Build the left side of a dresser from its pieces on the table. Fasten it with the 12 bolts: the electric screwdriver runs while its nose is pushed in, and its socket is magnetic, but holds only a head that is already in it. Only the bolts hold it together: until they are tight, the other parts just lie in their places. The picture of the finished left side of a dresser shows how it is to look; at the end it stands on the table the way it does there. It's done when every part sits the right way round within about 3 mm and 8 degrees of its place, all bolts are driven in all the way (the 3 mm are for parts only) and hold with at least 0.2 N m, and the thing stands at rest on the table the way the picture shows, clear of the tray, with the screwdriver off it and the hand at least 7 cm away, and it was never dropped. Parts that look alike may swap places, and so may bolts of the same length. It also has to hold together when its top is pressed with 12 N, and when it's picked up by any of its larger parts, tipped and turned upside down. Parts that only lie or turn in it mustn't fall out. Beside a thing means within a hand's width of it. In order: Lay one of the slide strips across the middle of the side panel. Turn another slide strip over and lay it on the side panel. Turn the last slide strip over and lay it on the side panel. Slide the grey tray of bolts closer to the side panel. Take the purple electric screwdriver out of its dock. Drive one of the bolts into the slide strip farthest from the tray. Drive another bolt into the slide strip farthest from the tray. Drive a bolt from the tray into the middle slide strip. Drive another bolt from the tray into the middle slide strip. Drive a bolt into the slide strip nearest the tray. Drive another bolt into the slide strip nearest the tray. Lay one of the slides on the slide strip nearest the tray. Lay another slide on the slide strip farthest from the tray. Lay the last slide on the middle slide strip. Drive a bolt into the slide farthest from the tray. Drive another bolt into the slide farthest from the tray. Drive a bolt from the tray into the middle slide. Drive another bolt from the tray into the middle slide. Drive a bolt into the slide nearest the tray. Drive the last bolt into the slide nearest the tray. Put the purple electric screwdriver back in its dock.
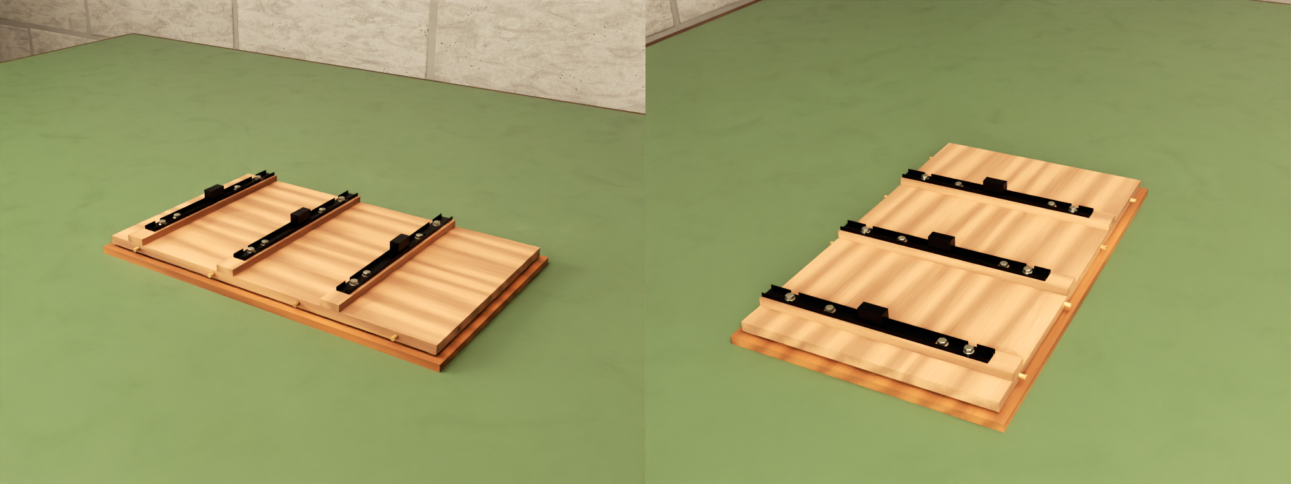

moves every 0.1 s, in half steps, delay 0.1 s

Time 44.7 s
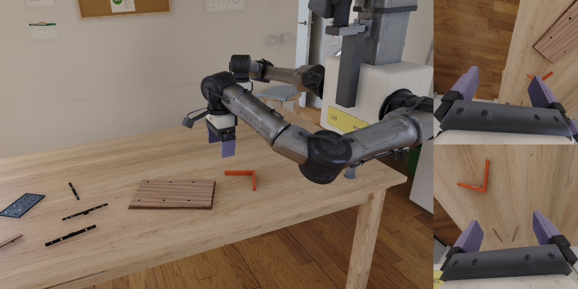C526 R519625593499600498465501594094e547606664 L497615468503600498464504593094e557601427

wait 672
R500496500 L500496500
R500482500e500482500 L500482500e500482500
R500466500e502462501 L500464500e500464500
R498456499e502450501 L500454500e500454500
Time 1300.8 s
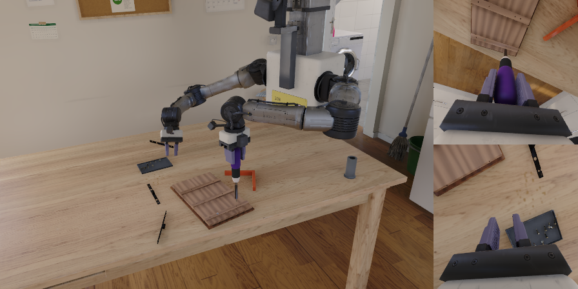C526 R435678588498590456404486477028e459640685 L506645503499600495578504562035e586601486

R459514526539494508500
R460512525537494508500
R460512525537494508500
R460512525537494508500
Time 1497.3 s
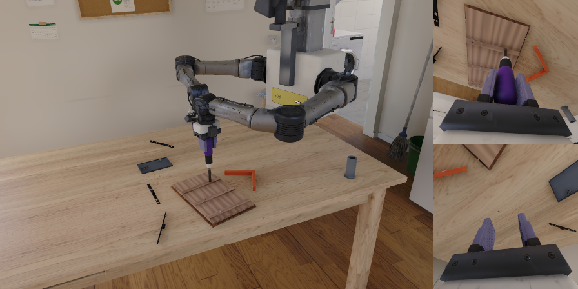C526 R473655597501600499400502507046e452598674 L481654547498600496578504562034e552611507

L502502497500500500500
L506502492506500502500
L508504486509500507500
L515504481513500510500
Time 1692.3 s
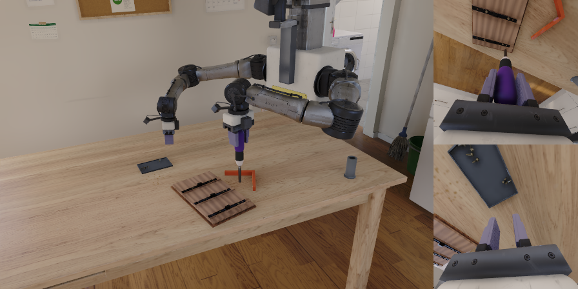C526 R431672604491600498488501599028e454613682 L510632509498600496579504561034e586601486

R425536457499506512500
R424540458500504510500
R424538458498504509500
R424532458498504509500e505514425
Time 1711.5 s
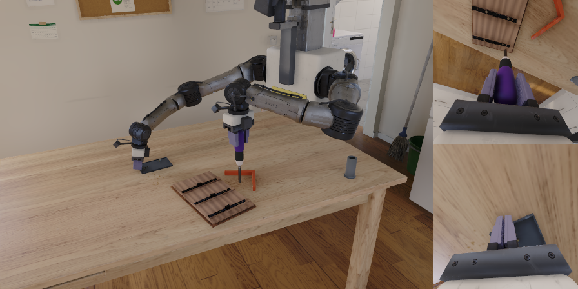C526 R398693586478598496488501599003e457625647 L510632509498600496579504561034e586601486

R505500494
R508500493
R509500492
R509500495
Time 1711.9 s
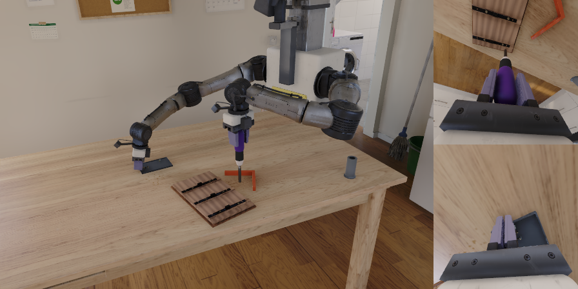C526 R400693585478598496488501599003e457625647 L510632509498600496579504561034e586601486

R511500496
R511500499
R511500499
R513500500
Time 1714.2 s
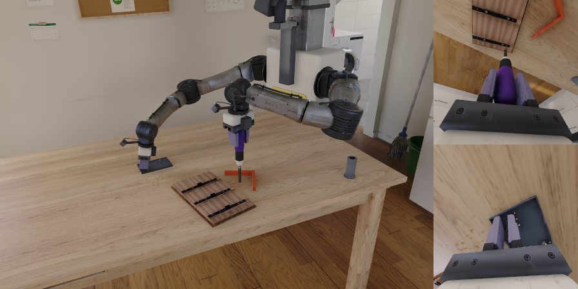C526 R406690585478598496488501599012e456624654 L510632509498600496579504561034e586601486

R498470499
R499474502
R499482502
R500488500
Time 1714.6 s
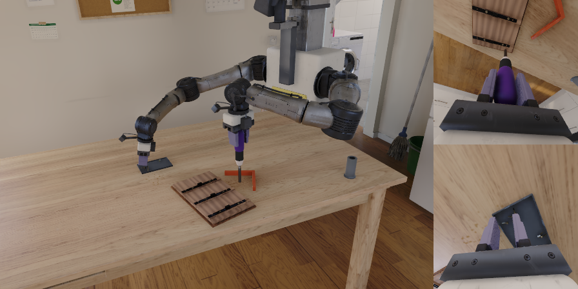C526 R406685586478598496488501599028e455621655 L510632509498600496579504561034e586601486

hold
hold
hold
hold
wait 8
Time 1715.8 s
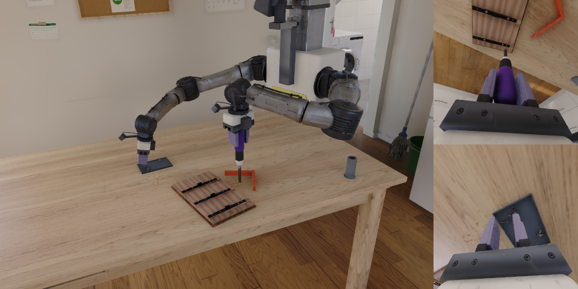C526 R406684585478598496488501599028e455621655 L510632509498600496579504561034e586601486

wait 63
R500498500500498500500
R502496504500494500500
R505496509498488499500
R509498515498482499500
R512502520500476500500e494492534
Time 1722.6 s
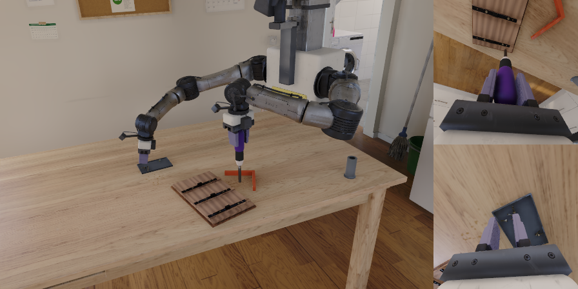C526 R407683587479598494481502598028e454621659 L510632509498600496579504561034e586601486

R517506524500470500500
R519506525500468500500
R520506526500466500500
R520506526500466500500
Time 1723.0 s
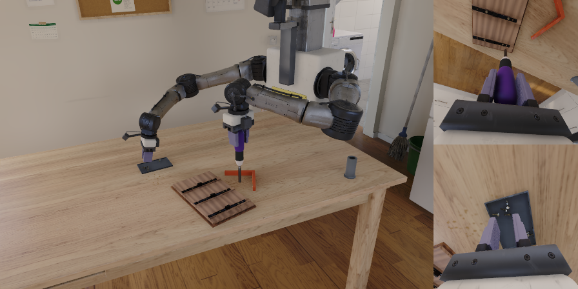C526 R411684592481598490460502592028e454620668 L510632509498600496579504561034e586601486

R519506528500468500500
R518506526500468500500
R516506525500468500500
R516506525501470498500
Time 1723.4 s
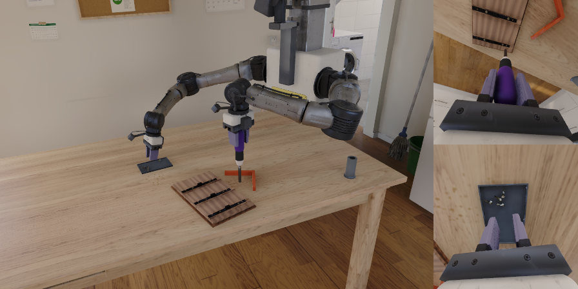C526 R415686598483597485439502579028e454620676 L510632509498600496579504561034e586601486

R516506522501474498500
R511506516500480500500
R507504508500486500500
R503502502
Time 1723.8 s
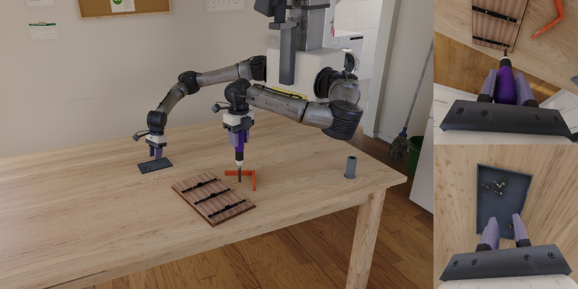C526 R417687603486598483426502567028e454620681 L510632509498600496579504561034e586601486

hold
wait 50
R500500500500500500497
R500502500
R499504502
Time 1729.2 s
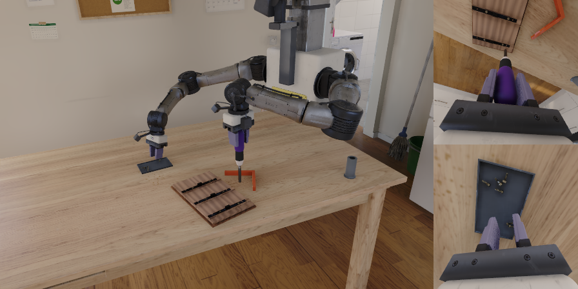C526 R417687603487598483425502566028e454620681 L510632509498600496579504561034e586601486

R498506499500498500500
R498508499500498500497
R501508498
R501508498500498500497
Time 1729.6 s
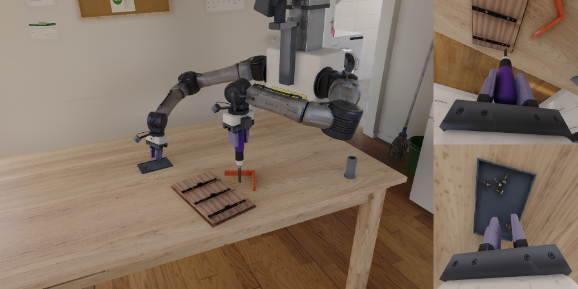C526 R417689603487598483424502565022e455621681 L510632509498600496579504561034e586601486

R501508498
R500508500500500500497
R500506500
R501504498500500500497
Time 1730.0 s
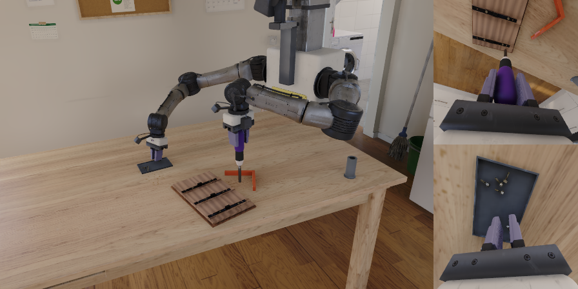C526 R418690603487598483424502565016e455622680 L510632509498600496579504561034e586601486

hold
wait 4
R500500500500500500503
Re500492500
hold
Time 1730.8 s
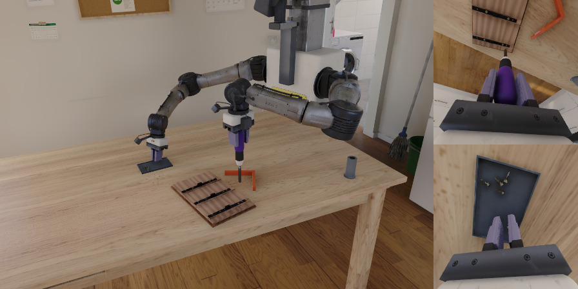C526 R418691603487598483424502565013e455622680 L510631509498600496579504561034e586601486

hold
R500500500500500500503
R500500500500500500497
hold
hold
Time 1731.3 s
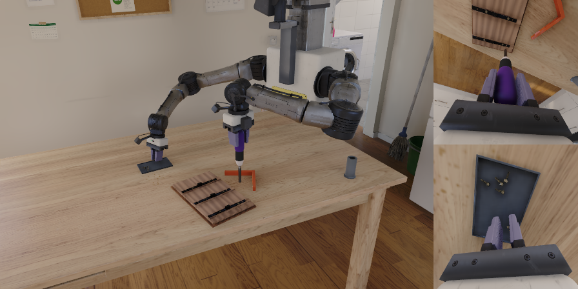C526 R418691603487598482424502565016e455621680 L510632509498600496579504561034e586601486

hold
hold
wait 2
R498502499
hold
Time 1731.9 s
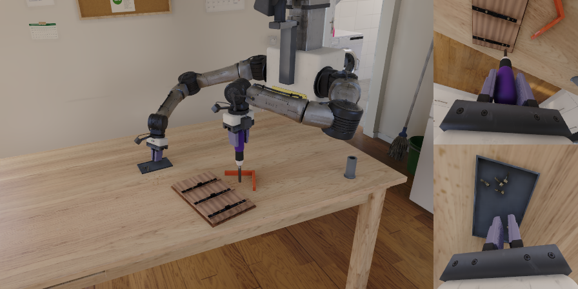C526 R418691603487598482424502565013e455621680 L510632509498600496579504561034e586601486

R501504498498500499503
R503506500
R500508500
R498506499
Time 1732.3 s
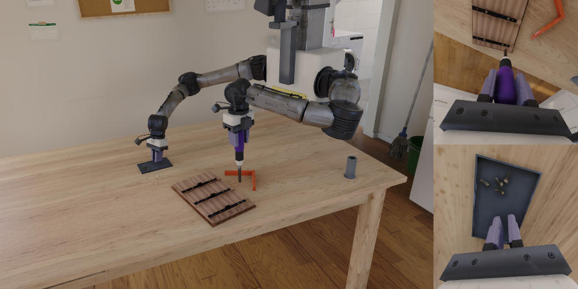C526 R418692603488598482424502565016e455622680 L510632509498600496579504561034e586601486

R498504499500498500497
R500504500
R499504502
R500504500
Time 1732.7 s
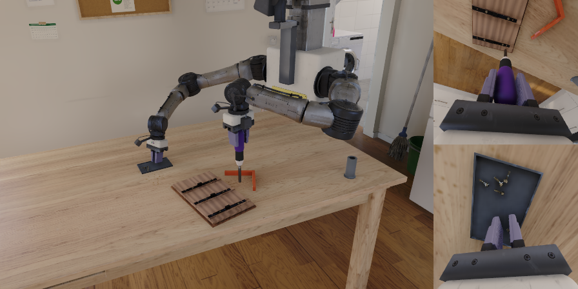C526 R418693603488598482423502564013e455622680 L510632509498600496579504561034e586601486

hold
hold
R500502500
hold
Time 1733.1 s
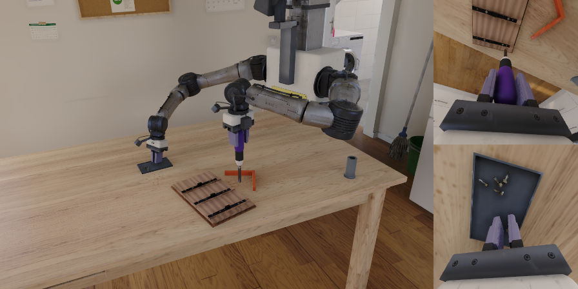C526 R417693603488598482423502564013e455623680 L510632509498600496579504561034e586601486

R500502500500502500503
R500502500500502500503
R500502500499500502503
R500502500499498502503
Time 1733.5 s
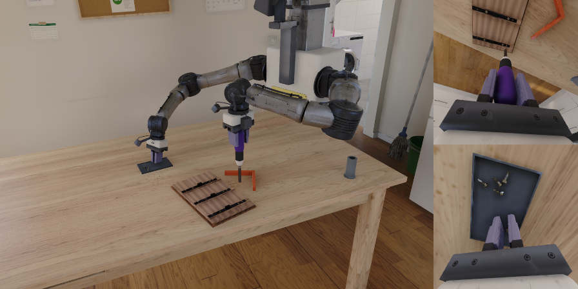C526 R417693603487598482424502565013e455623680 L510632509498600496579504561034e586601486

R500502500500500500503
R500502500500500500497
hold
hold
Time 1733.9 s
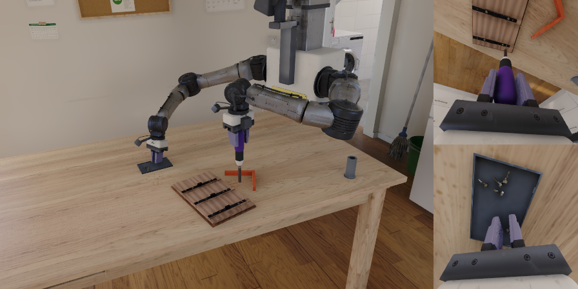C526 R417693603487597482424502564016e455623680 L510632509498600496579504561034e586601486

hold
hold
hold
R500502500500500500497
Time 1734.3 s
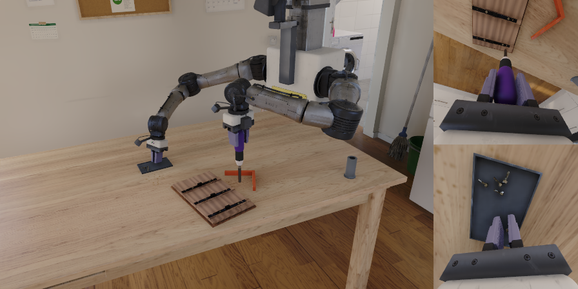C526 R417693603487597482423502564013e455623680 L510632509498600496579504561034e586601486

hold
R500500500500500500497
hold
R500502500500500500497
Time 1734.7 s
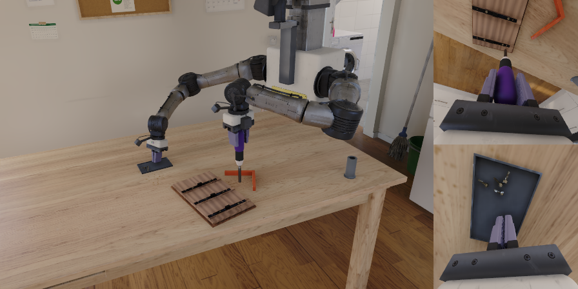C526 R417693603487597482423502564003e455622680 L510632509498600496579504561034e586601486

hold
hold
R500502500500500500507
hold
hold
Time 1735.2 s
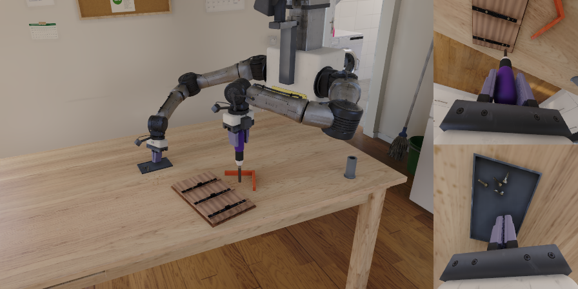C526 R417693603487598482424502564002e455622680 L510632509498600496579504561034e586601486

hold
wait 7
R501502498
R502502497
R505502494
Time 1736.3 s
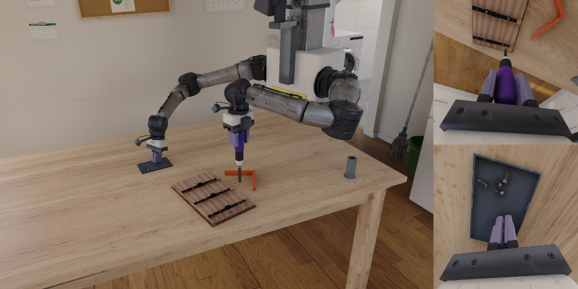C526 R417693603487598482424502564003e455623680 L510632509498600496579504561034e586601486

R505502491
R503502487
R501502486
R500500487
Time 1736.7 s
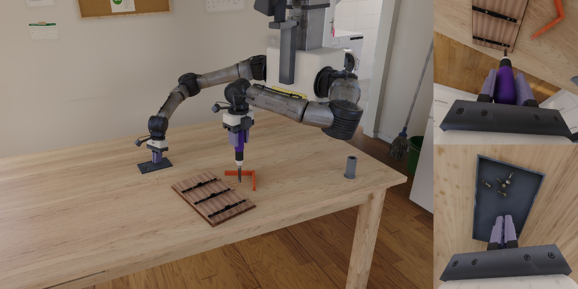C526 R418693601487598482423502564003e455623678 L510632509498600496579504561034e586601486

R498500486
R495500486
R494500485
R494500488
